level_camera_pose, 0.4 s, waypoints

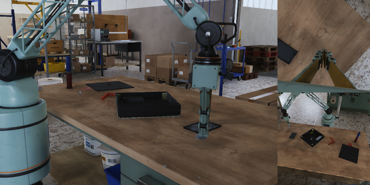R 234 349 933, 0 100 -1, -36 -1 -93, 0. Base. Camera 419, 0 22 98, 100 0 0
R559587483500600499464499407000 B500500500

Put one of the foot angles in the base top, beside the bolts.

R559587483499600499464499407000 B500467501
